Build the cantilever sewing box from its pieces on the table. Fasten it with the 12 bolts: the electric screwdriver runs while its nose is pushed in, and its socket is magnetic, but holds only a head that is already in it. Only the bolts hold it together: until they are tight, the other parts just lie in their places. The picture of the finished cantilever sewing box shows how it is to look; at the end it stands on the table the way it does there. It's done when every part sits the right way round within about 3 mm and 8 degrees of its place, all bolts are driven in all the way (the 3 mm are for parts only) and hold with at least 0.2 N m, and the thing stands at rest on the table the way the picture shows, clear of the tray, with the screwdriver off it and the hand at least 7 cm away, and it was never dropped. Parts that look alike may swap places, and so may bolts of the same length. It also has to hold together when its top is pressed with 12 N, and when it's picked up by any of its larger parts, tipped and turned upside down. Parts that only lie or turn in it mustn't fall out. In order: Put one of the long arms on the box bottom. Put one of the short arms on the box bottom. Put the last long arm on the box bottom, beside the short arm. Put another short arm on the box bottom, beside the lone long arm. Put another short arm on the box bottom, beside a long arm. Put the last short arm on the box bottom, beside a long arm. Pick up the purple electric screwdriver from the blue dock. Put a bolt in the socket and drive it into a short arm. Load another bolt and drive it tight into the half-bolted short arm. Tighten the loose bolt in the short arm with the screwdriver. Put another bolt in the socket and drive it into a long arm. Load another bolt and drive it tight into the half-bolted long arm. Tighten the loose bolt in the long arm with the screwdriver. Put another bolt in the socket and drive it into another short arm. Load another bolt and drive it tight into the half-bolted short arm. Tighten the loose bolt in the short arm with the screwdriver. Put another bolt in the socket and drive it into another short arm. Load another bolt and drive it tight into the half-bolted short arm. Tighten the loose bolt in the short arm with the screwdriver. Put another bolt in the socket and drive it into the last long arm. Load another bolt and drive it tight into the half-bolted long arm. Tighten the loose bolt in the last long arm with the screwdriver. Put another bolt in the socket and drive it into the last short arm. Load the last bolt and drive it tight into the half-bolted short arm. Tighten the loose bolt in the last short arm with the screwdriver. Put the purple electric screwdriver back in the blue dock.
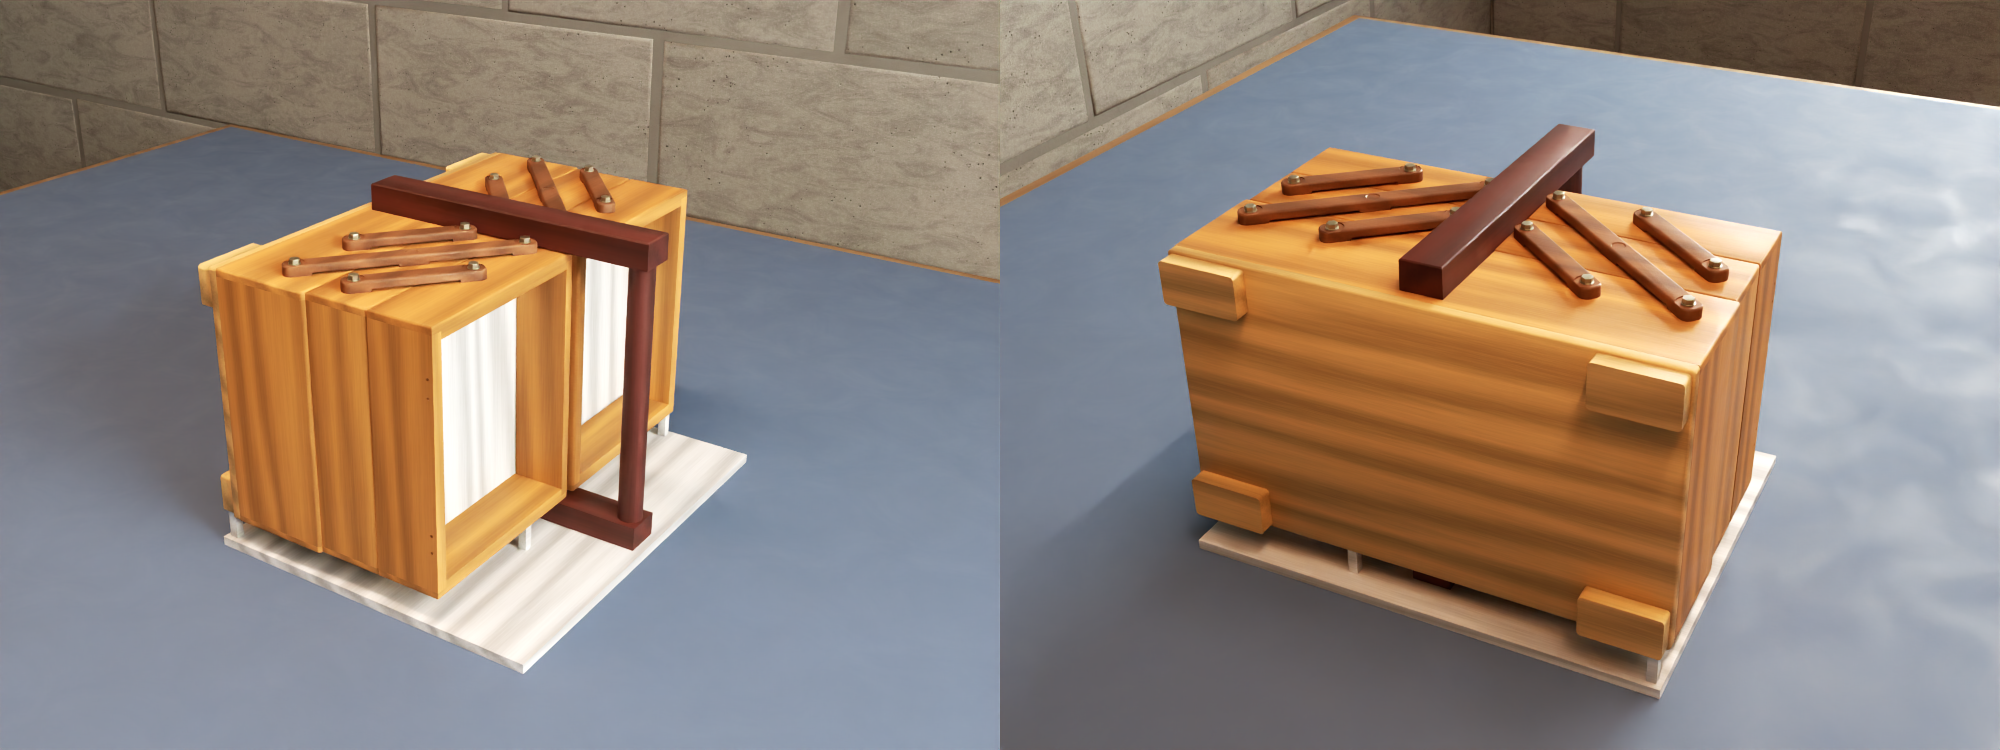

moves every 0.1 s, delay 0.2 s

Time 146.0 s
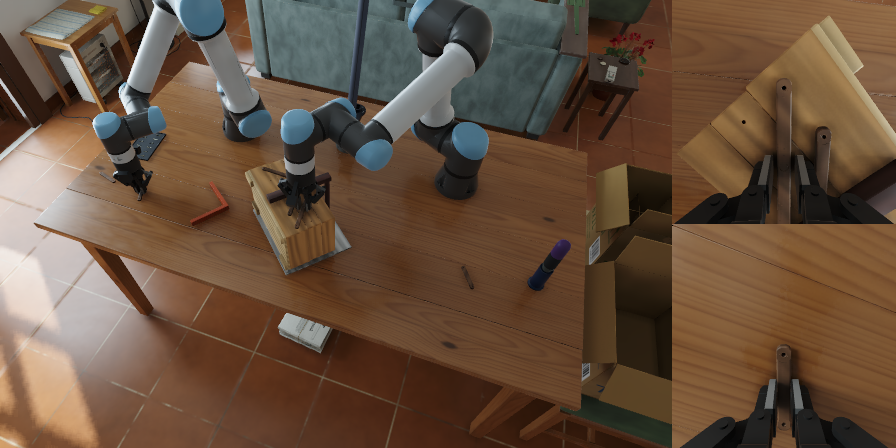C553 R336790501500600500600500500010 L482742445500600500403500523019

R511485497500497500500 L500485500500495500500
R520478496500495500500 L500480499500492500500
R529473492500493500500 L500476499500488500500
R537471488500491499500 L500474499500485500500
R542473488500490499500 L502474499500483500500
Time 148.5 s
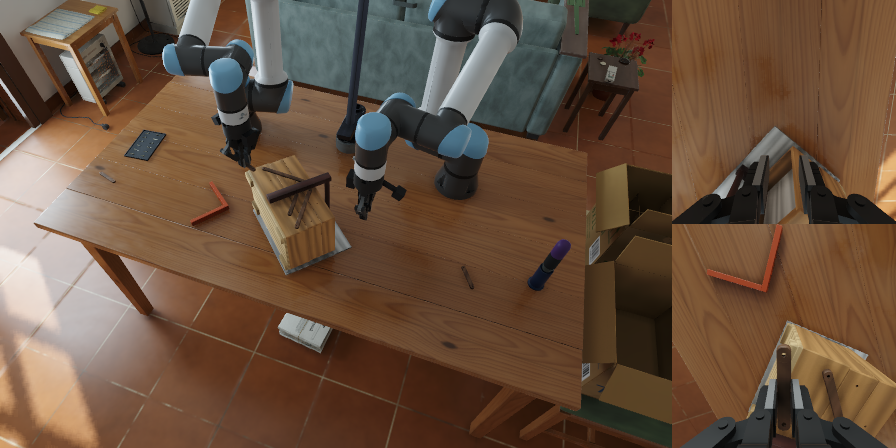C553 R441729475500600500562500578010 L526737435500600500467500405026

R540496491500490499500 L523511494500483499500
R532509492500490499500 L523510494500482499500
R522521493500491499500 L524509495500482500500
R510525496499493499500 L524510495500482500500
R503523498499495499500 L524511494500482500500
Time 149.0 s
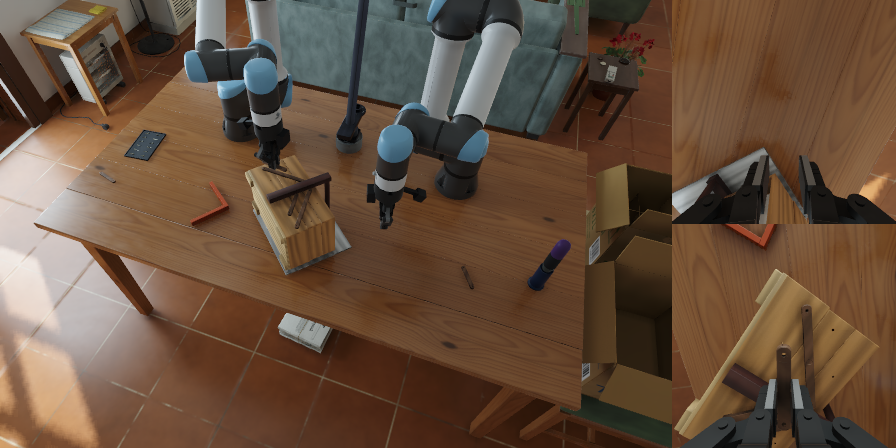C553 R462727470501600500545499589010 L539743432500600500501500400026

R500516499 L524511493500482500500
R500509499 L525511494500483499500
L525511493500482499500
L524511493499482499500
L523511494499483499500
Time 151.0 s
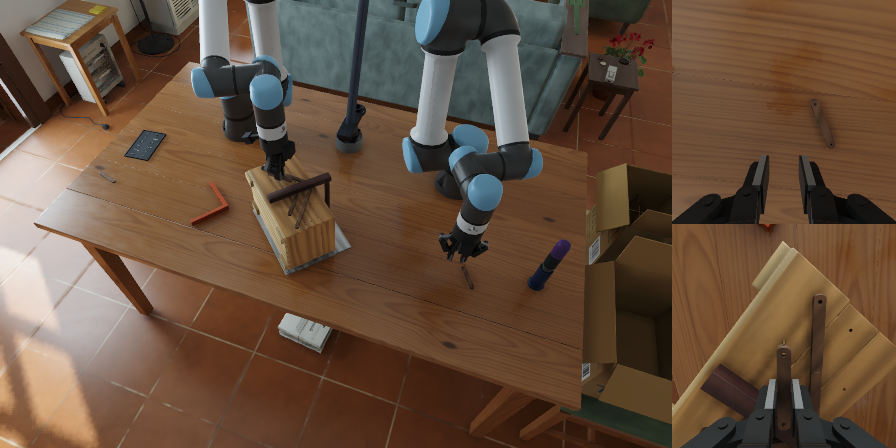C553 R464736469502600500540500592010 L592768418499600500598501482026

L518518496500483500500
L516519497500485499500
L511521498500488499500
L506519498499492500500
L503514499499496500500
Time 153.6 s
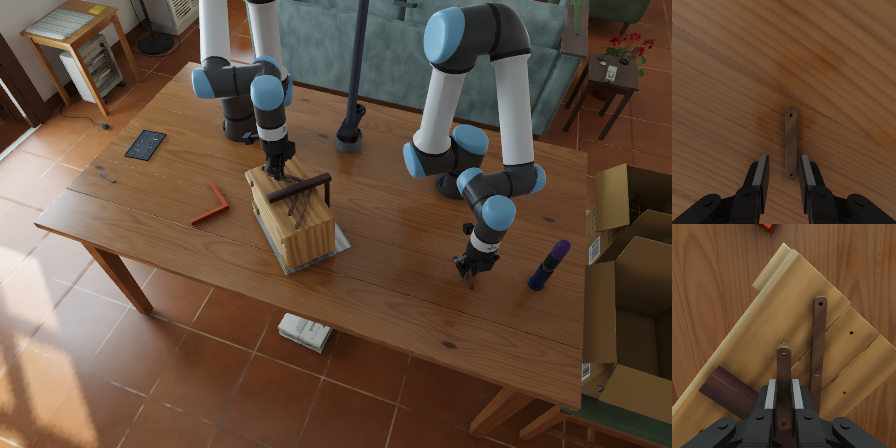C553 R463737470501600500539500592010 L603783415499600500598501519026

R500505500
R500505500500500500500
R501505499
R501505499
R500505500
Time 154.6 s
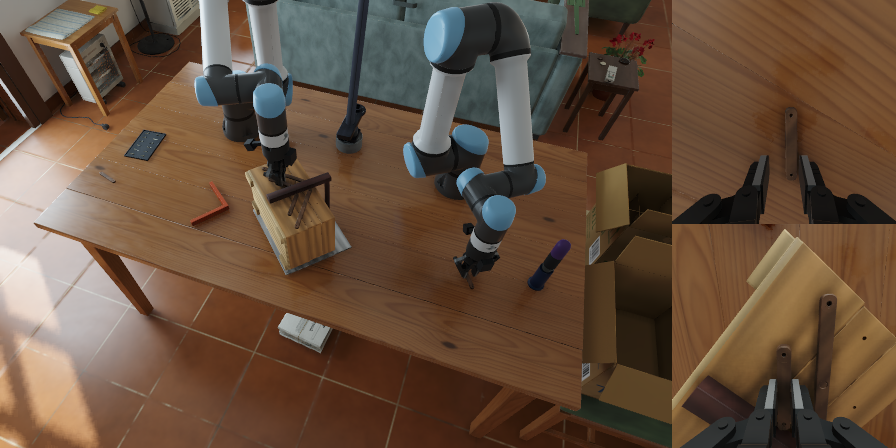C553 R464742469500600500539500592010 L603783415499600500598501519026

hold
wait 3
R500500500500500500514
R500500500500500500508
R500500499
hold
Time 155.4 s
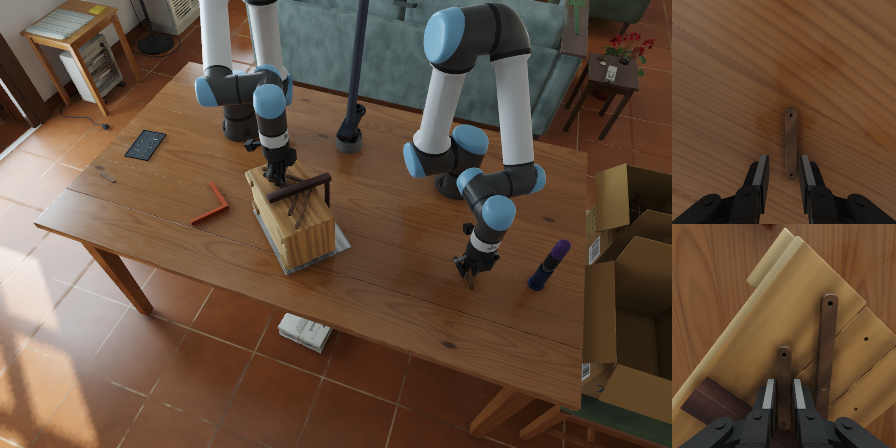C553 R464743469500600500539500592025 L603783415499600500598501519026

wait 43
L500501500
L501502501
L501503501
L501504501
L502505502500499500500
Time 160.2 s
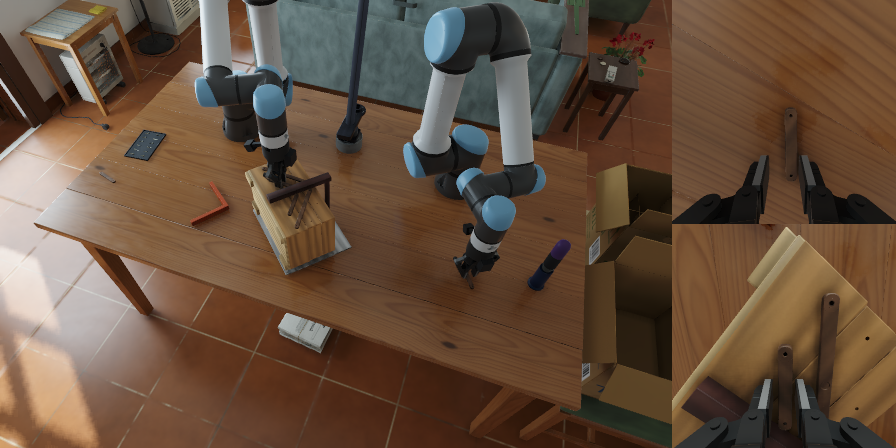C553 R464743469500600500539500592019 L603783416499600500598501519026

L502505502
L501505502
L501505502
L502505502
L502505501500499500500
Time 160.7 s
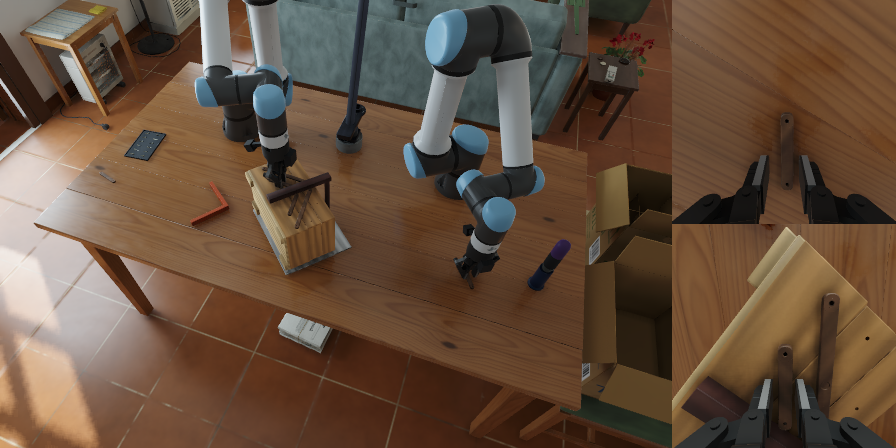C553 R464743469500600500539500592019 L604786416499600500598501520026

L501504501
L500505501
L500505500
L500505499
L500505500
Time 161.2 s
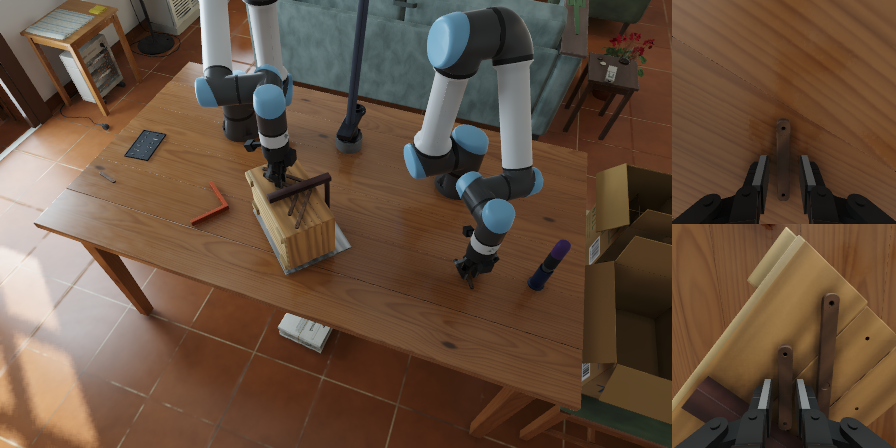C553 R464743469500600500539500592019 L604789417499600500598501521026

L500505501
L500500499
hold
hold
hold
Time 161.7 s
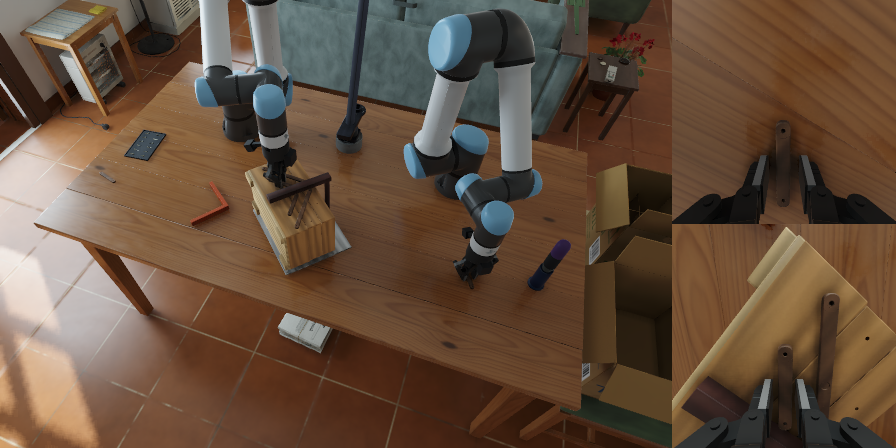C553 R464743469500600500539500592019 L604790417500600500598500521026

hold
L500500500500500500474
hold
hold
hold
hold
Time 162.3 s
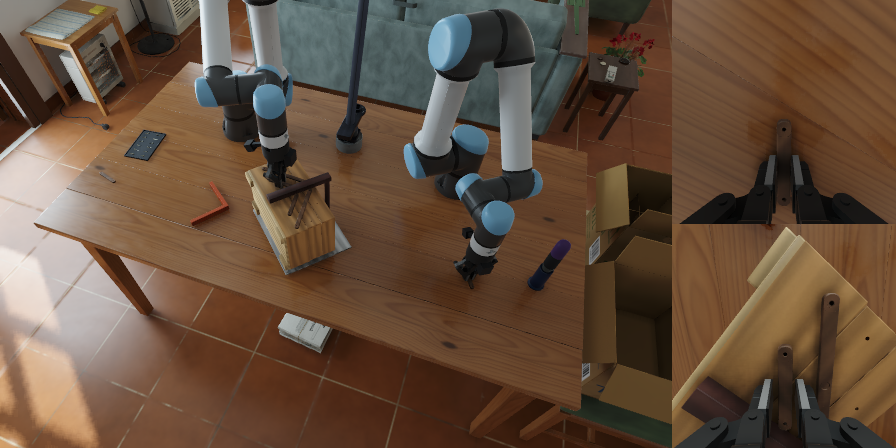C553 R464743469500600500539500592019 L604790417499600500598501521011

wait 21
L500500500
R500497500 L500496500
R501493501500500500507 L500490500
R501484501 L499478501500501500500
R500474500 L498467501500502500500
R495466501500501500500 L492459501500503500500
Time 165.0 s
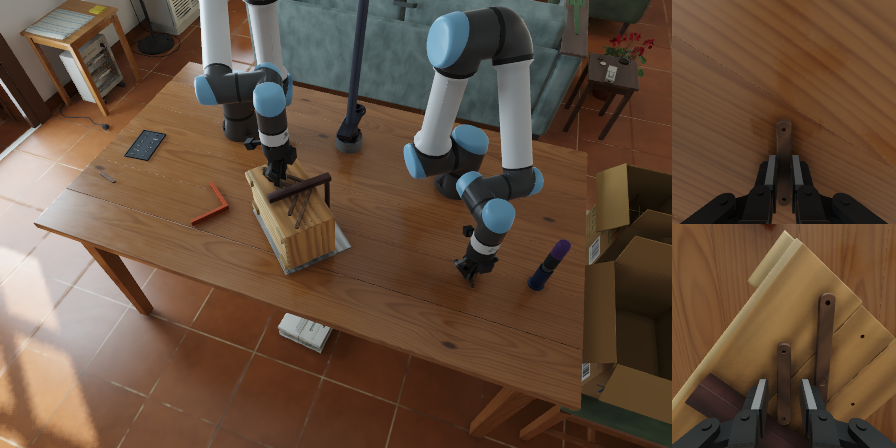C553 R464741469500600500539500592025 L604787417499600500598501520010

R488465504500502500500 L485457502501504500500
R478470507 L474460505501505500500
R468480509501502500500 L464467508501505500500
R462492510 L458473510500505500500
R457503512501501500500 L453478511500505501500
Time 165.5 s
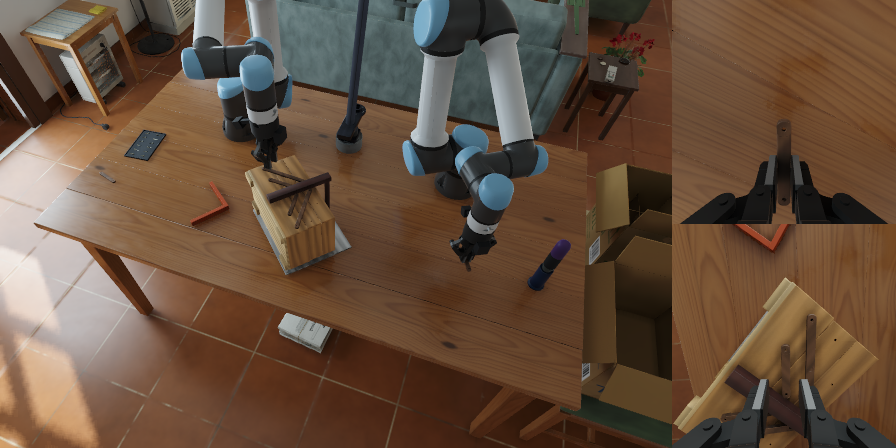C553 R457724472500600499541501591026 L595765419500600499599500513010

R453510514501502501500 L450481511501505501500
R452514514500502501500 L452484511501505501500
R453515515 L452485510500505501500
R453514515500502501500 L451485509500505501500
R454516514 L450486509501505501500
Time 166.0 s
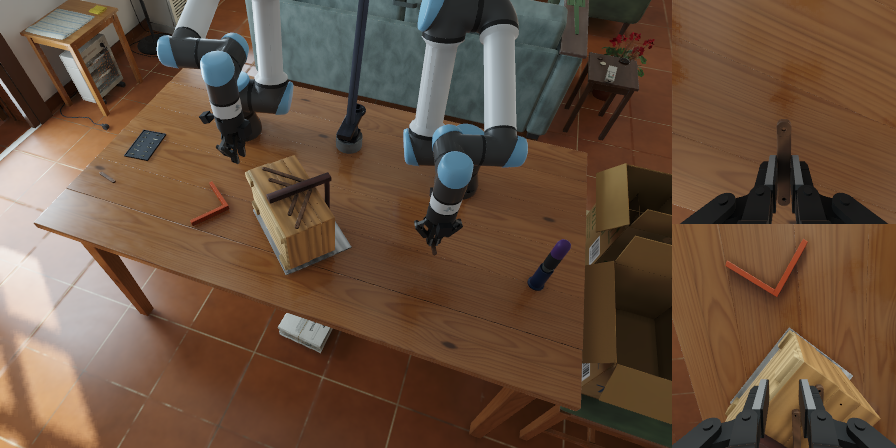C553 R432727479501600500543500590025 L570754425500600500600500504010

R456518513500502501500 L450486509501505501500
R456517513 L450485509500505501500
R454515514500502501500 L449483510500505501500
R454515513 L450484509501504501500
R454515513500502501500 L450485509501504501500
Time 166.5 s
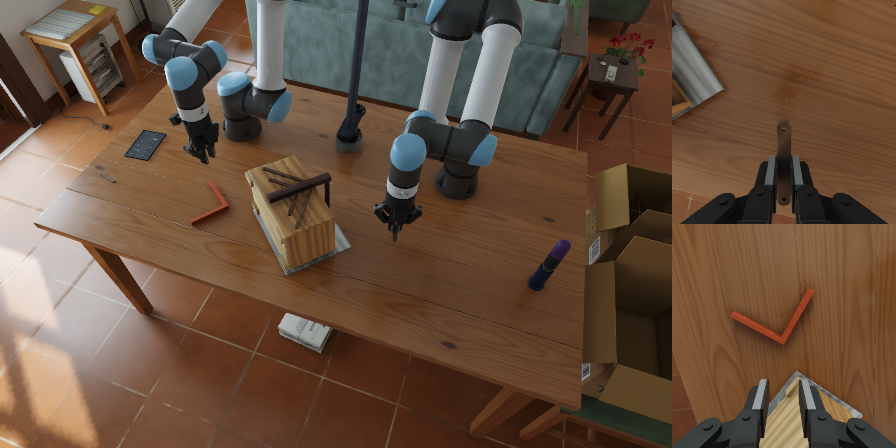C553 R407736487501600499546500589026 L542746430501600500600499494010

R453515515 L448486510500505501500
R454514516500501501500 L448486511500505501500
R454515515501502501500 L447487511501505501500
R454516514501502501500 L447488511501505501500
R455518514500502501500 L450490510500505501500
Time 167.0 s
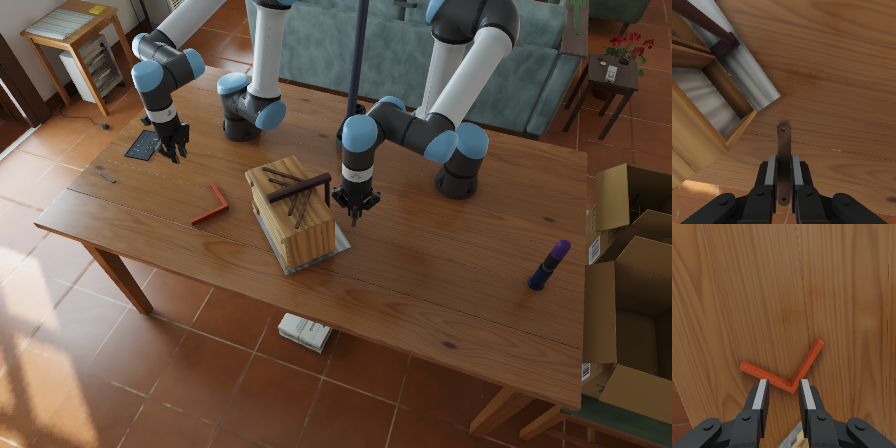C553 R381744495501600499549500587025 L515737436500600500599500486010

R456518513 L456492509500504501500
R455518513500501501500 L465497507500503501500
R453517514500502501500 L474503505500502501500
R453515514500502501500 L485506503
R453515514 L493506501500501501500
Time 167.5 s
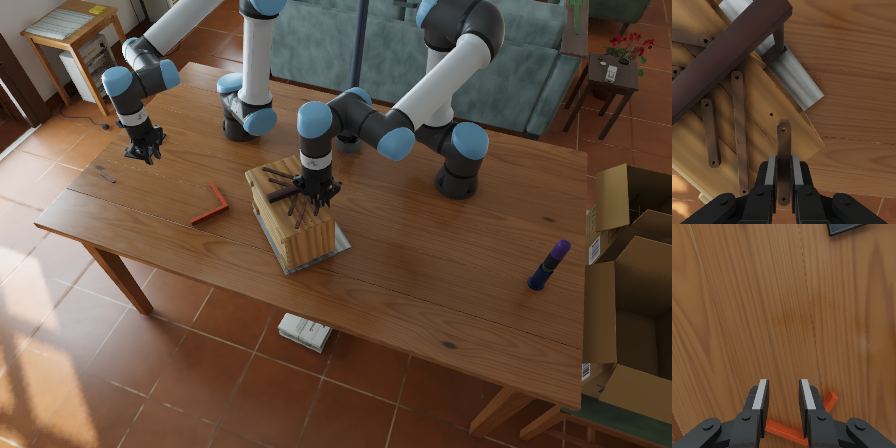C553 R356753503501600500551500586026 L491733441500600500598500478010

R454516514501502501500 L497503500
R454516515
R455517515500502501500
R457519515
R457521513500501501500
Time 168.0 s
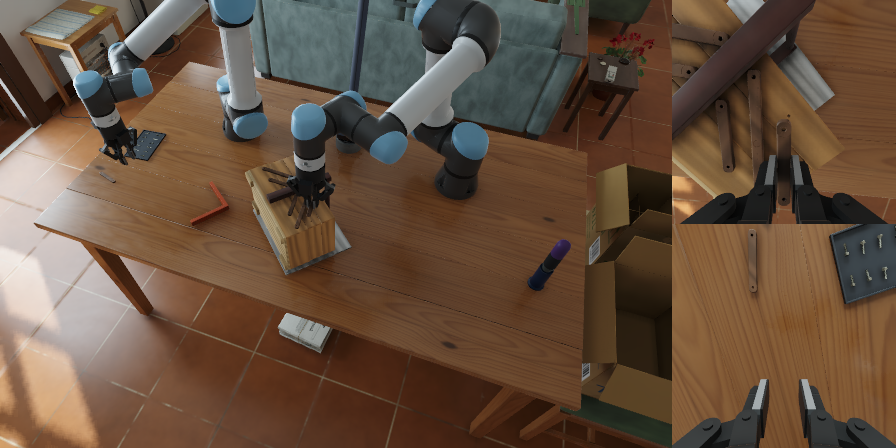C553 R331762511501600500554499584026 L488735442499600500597501477010

R457522512500502501500
R462524512
R470525511500501501500
R479524508500501501500
R485522504
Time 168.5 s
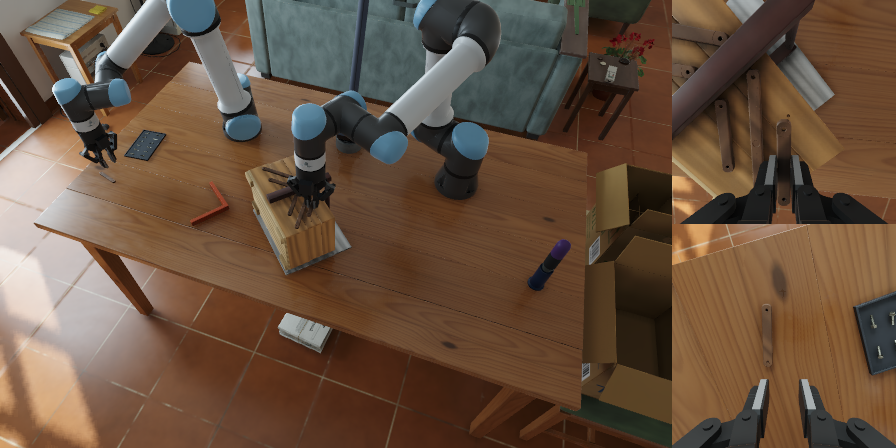C553 R309774519502600500557499582026 L488735442499600500597501477010

R491516501
R497509499
R499504498
hold
R500500500
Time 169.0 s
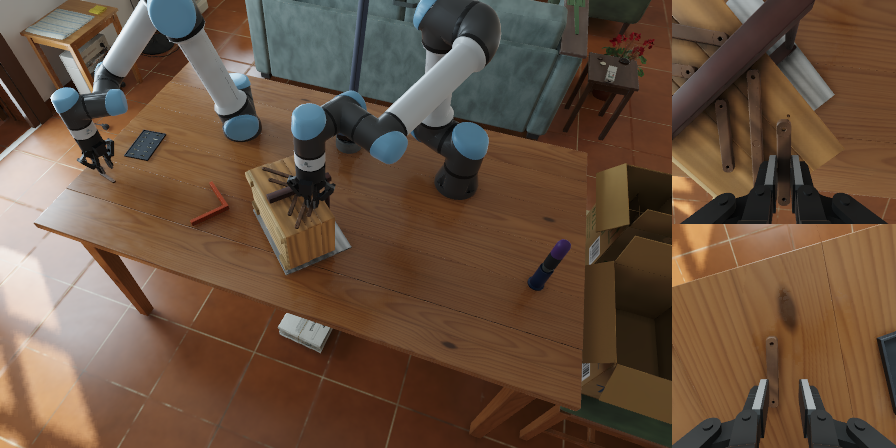C553 R303783520501600500557500582026 L488735442499600500597501477010

hold
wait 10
L500501500
L501502500
L502503499500500499500
L503503499
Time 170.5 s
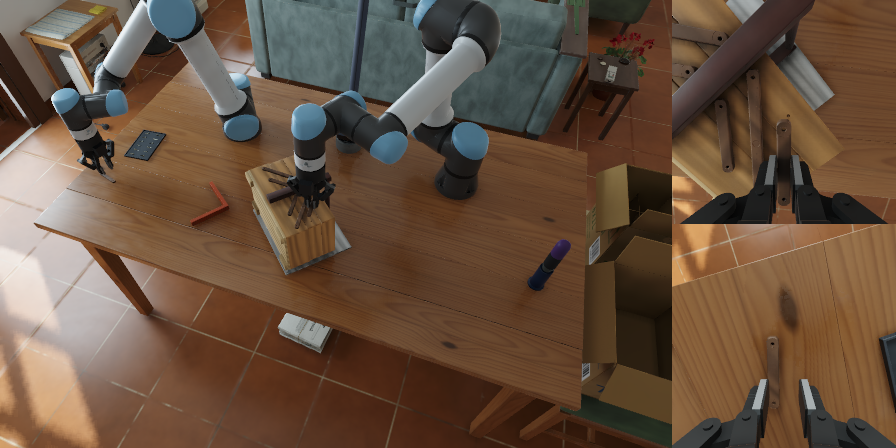C553 R303783520501600500557500582026 L488735442499600500597501477010

L503504500
L502504500
L500505500
L500505500
L500505500
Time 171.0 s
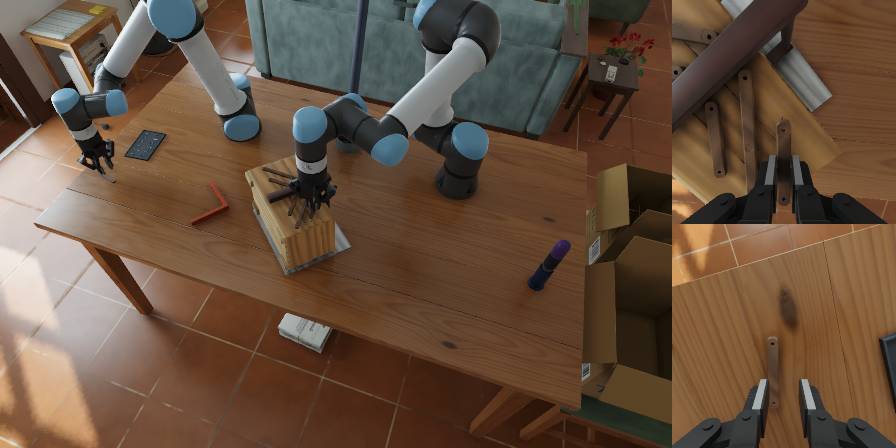C553 R303783520501600500557500582026 L489737442500600500597500477010

L500505501
L500505501
L499505501
L499505500
L500505500
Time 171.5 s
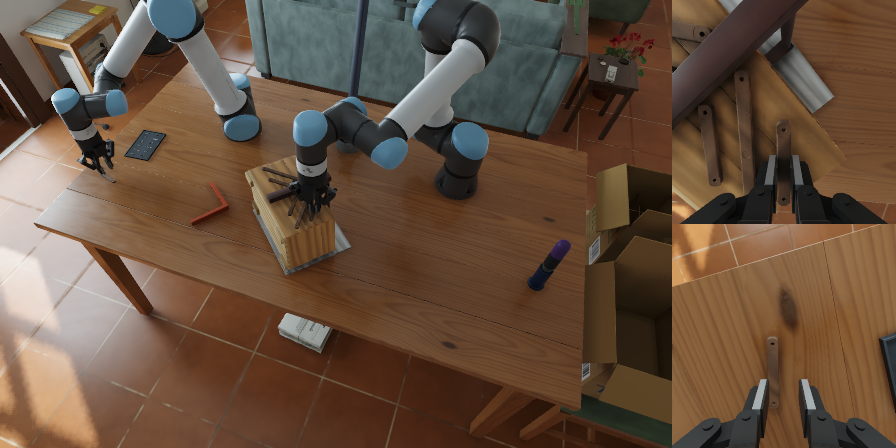C553 R303783520501600500557500582026 L489740442500600500597500477010

L500505500
L500505500
L500504500
L500500500
hold
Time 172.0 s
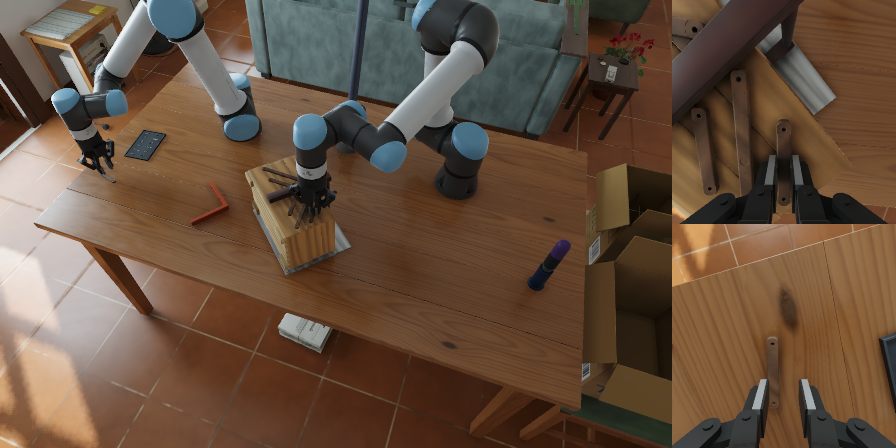C553 R303783520501600500557500582026 L489743442500600500597500477011

hold
hold
hold
L500500500500500500514
L500500500500500500508
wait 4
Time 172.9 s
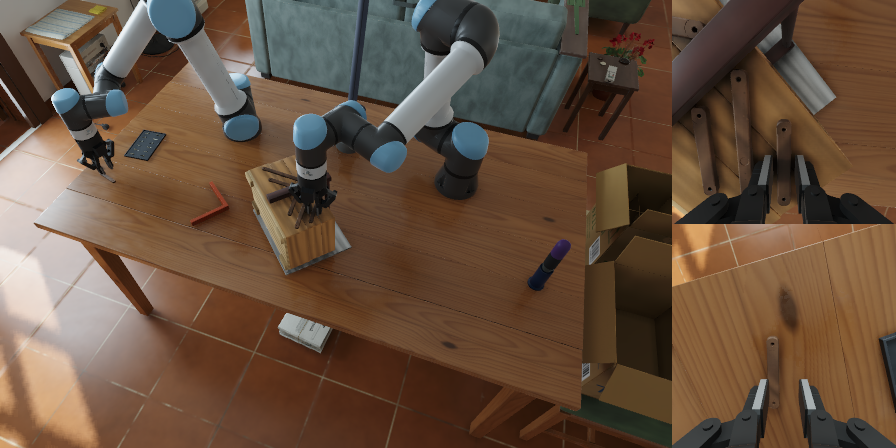C553 R303783520501600500557500582026 L489743442500600500597500477019

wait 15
R500501499
R499503499
R498504499
R498504498
R499504497
R499505498
R499505498
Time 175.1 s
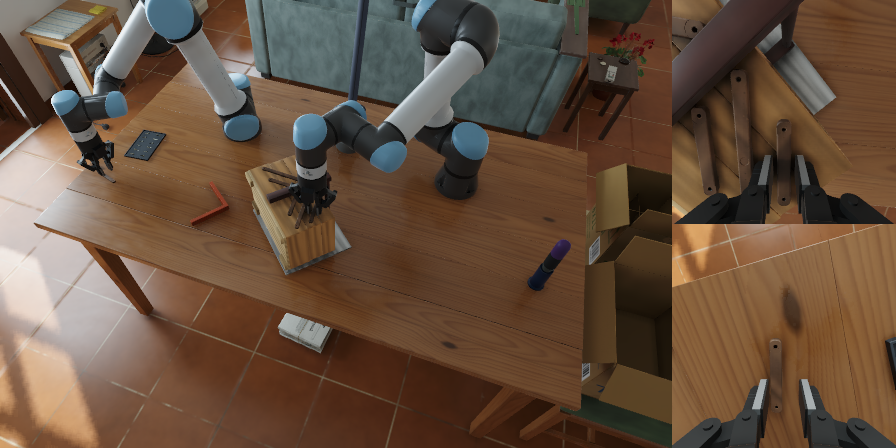C553 R302785519501600500557500582026 L489743442500600500597500477019

R498505498
R498504498
R499504498
R499505499
R500506500
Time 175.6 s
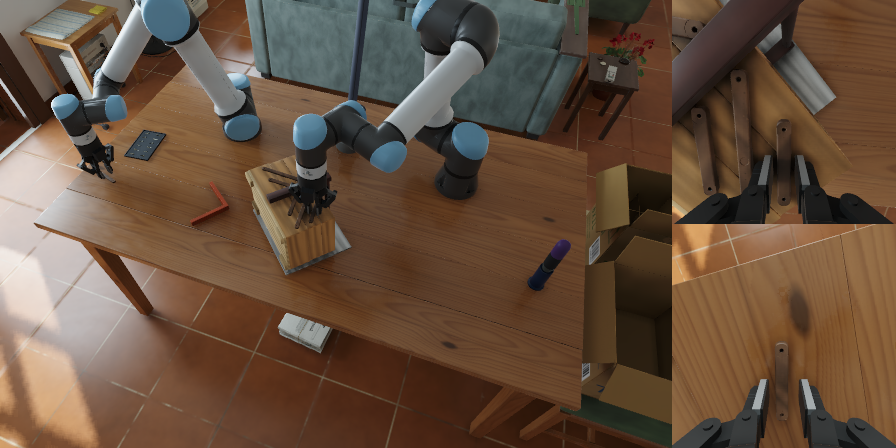C553 R301787518501600500557500582026 L489743442500600500597500477019

R500505500
R500505500
R500505500
R500500500
hold
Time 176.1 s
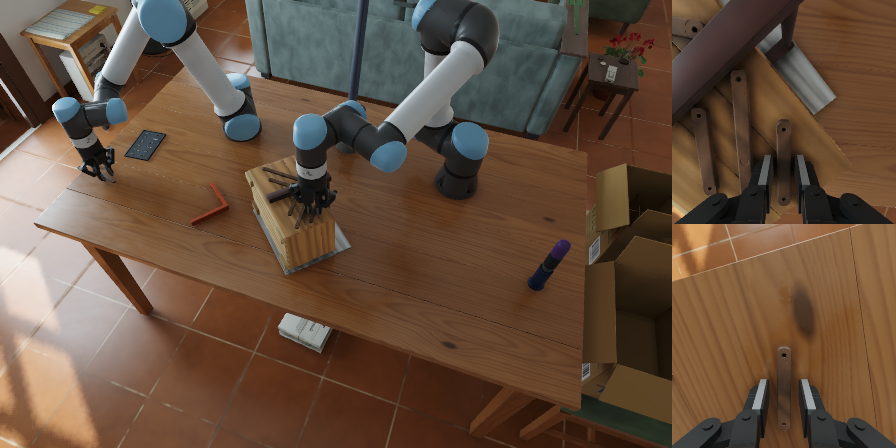C553 R301790518501600500557500582026 L489743442500600500597500477019

hold
hold
hold
R500500500500500500474
hold
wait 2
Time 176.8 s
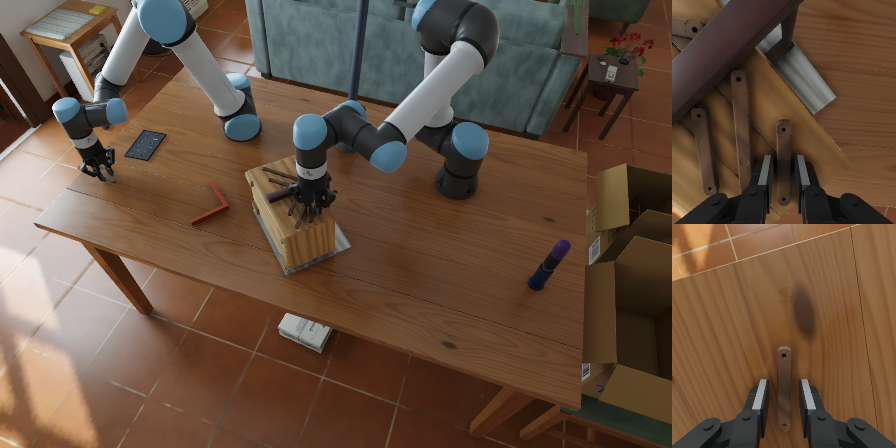C553 R301790518501600500557500582018 L489743442500600500597500477019

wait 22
R500500500 L500499500
R502497500 L502496500
R505493499 L506493499500500500540
R511484498 L514490497500500500540
R519478496500499500500 L523487496500500500540
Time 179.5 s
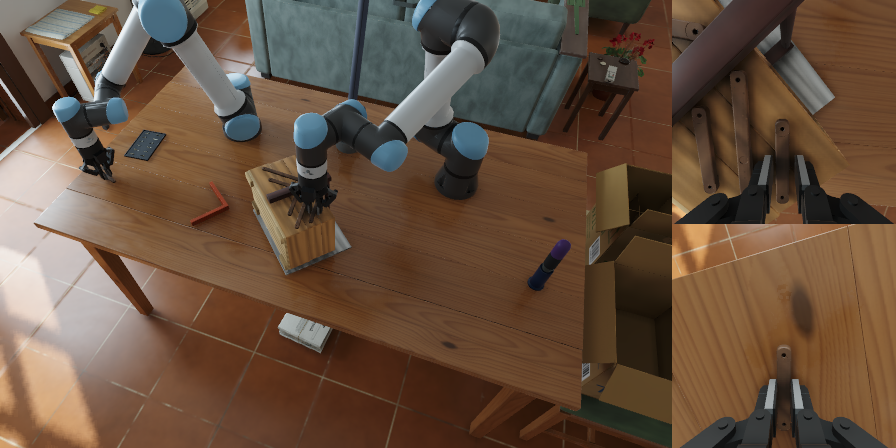C553 R302789518501600500557500582010 L490742442500600500597500477019

R530475493 L533486495500501500515
R538477492500499499500 L541488493
R544477492500498499500 L547490491500501500500
R548477492 L551492490
R549478491501498500500 L552496490500501499500
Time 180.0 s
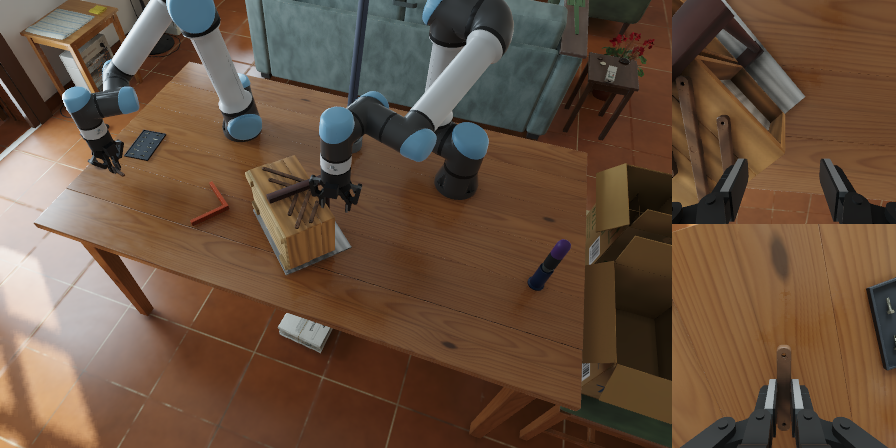C553 R317777515500600499556500583010 L506735439499600500597501476060

R547480492 L550499490
R546480491500499499500 L551498490500501499500
R545480490500498499500 L552496490500501499500
R546480490500498499500 L552497490500501499500
R547479490 L552498490500501499500
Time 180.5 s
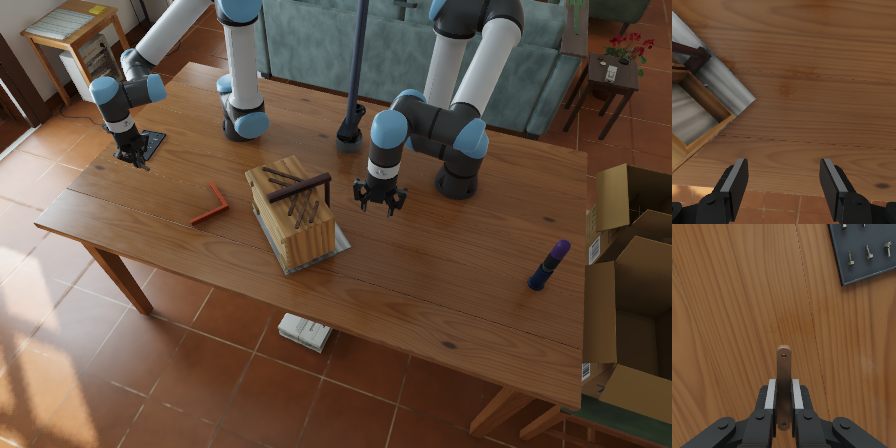C553 R343766510500600500553500585010 L535733433499600500597501474060

R547481491500498499500 L550499491
R547483491 L549499491500501499500
R546484491500499499500 L550498492
R546482491500498498500 L551496493500501499500
R548480492 L553495490
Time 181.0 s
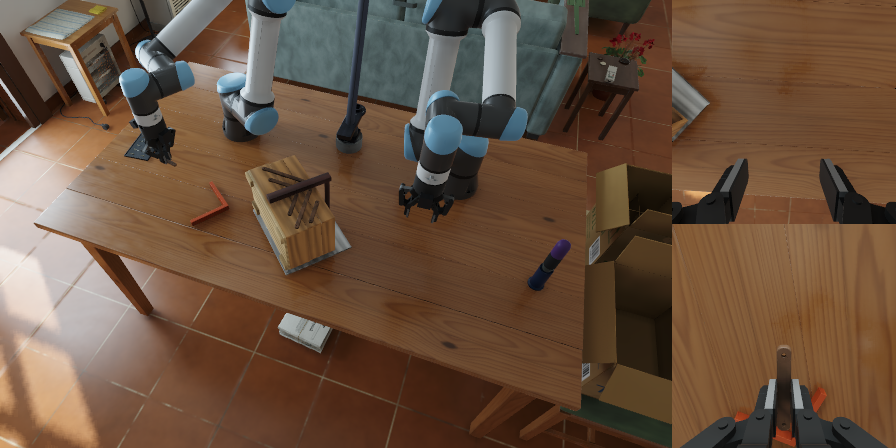C553 R369755505499600500551501586010 L563732428498600500596502472060

R548479493500498499500 L552496488500501499500
R550478492 L553498489
R550480491500499499500 L552498491500501498500
R548482490500498498500 L552498490
R546482488 L553498489500501499500
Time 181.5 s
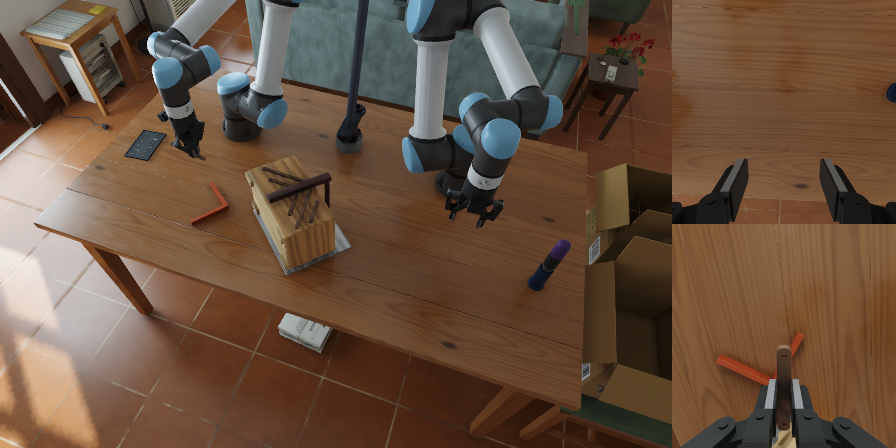C553 R396744501500600500548501588010 L592730423498600500596502470060

R545480489500498499500 L551497489
R546478490 L550496491500501499500
R547478490500499499500 L551497492
R548480490500498499500 L552499492500501499500
R548481490 L551500493
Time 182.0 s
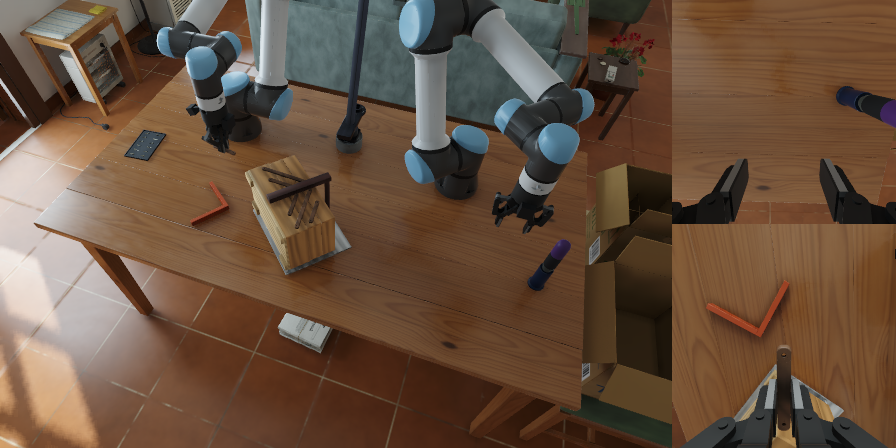C553 R422733495500600499545501589010 L620728417499600499595501468060

R549483489500498499500 L551502492500501499500
R549486488 L546504491500501499500
R549489488500499498500 L539507492
R547493489500498498500 L528508494
R543499490 L519509496500501499500
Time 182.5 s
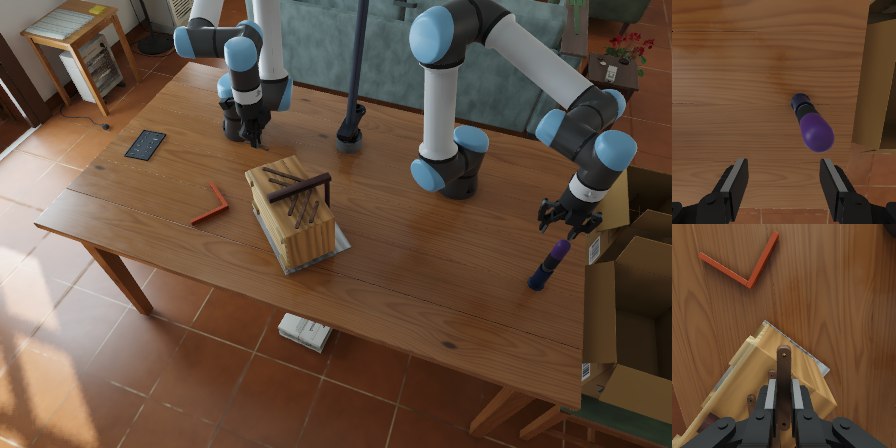C553 R449724490500600499542501591010 L647730413499600499594501467060

R534511493500498499500 L511507498
R522522496 L505505499
R511527497 L502503499
R503526498
R500518499
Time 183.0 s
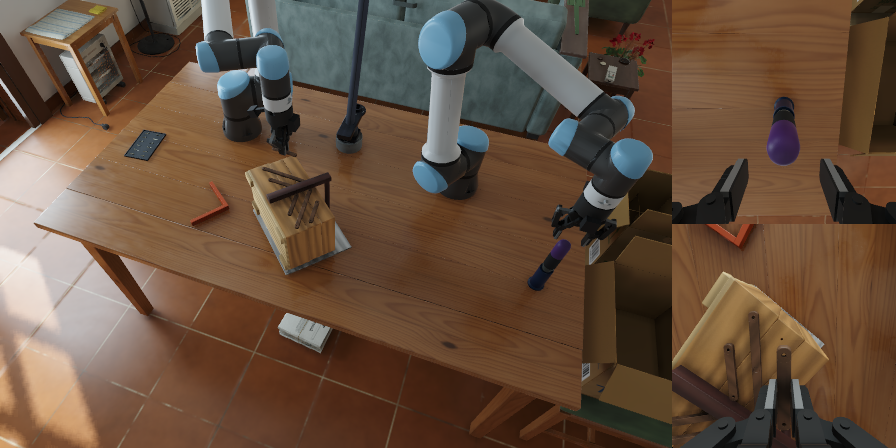C553 R467729487501600500540500592010 L655733411499600500594500466060

R499510499499499500500
R500504499
R500502499500500500500
R500500500
hold
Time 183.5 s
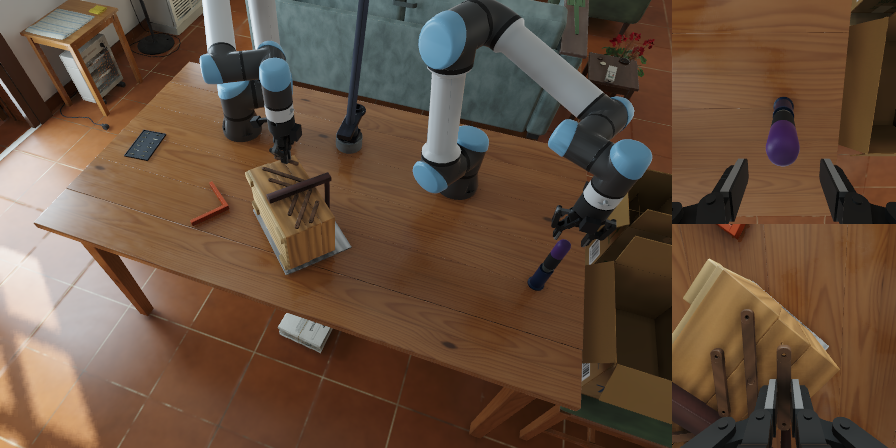C553 R467736486501600499539500592010 L655733411500600499594500466060

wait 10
R500501500
R500503500
R500504499500500501500
R500504499
R500505500
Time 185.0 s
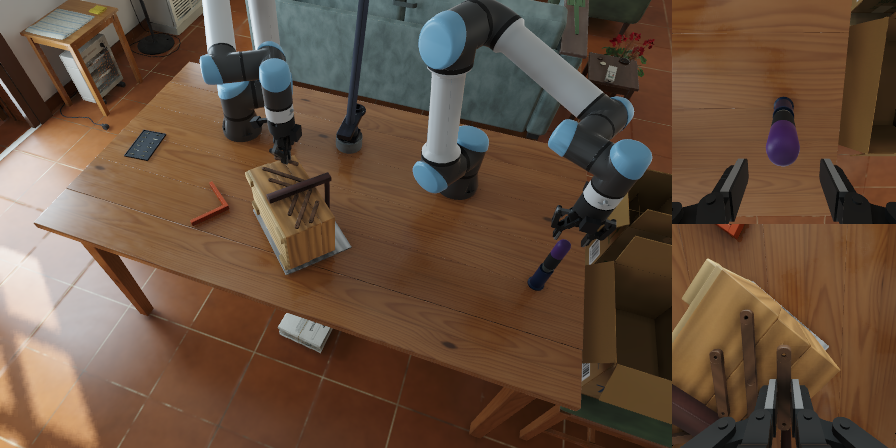C553 R467736486501600499539500592010 L655733411500600499594500466060

R500505500
R500505500
R500505499
R500505499
R500505499
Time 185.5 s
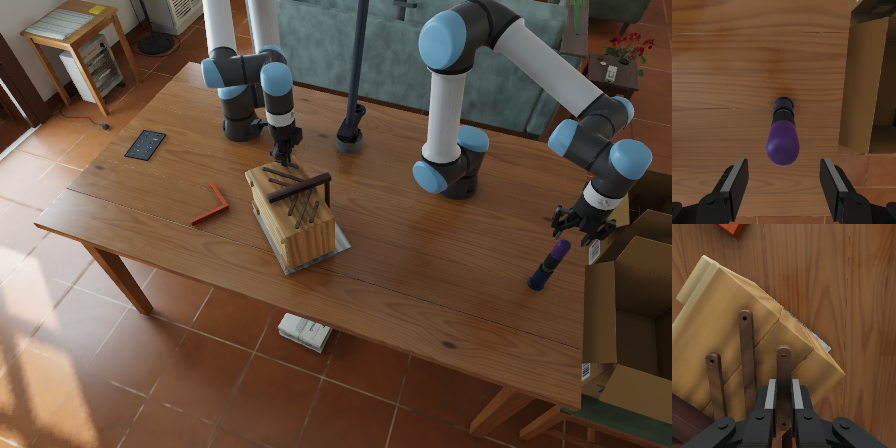C553 R467739486500600499539500592010 L655733411500600499594500466060

R500505500
R500505500
R500505500
R500505500
R500504500
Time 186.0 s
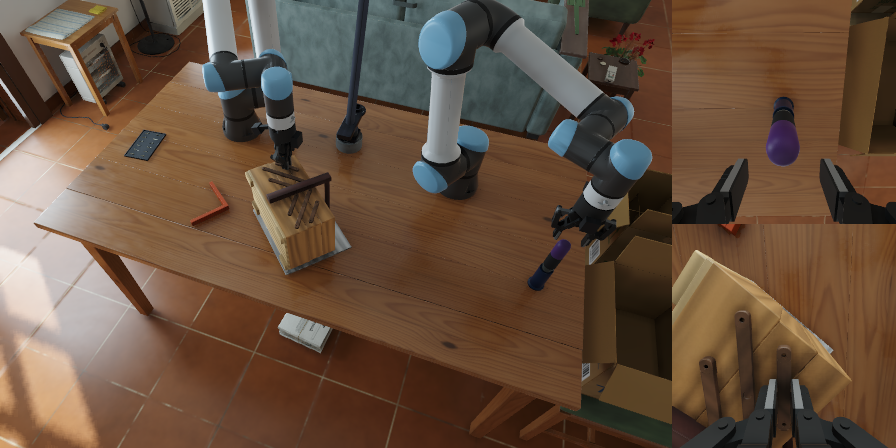C553 R467742485500600499539500592010 L655733411500600499594500466060

R500500500
hold
hold
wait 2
R500500500500500500515
R500500500500500500508
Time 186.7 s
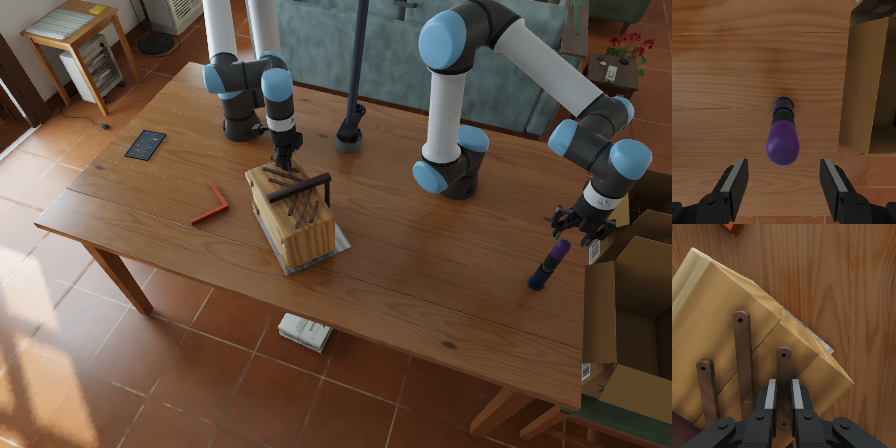C553 R467743485500600499539500592010 L655733411500600499594500466060

R501499500
hold
hold
hold
hold
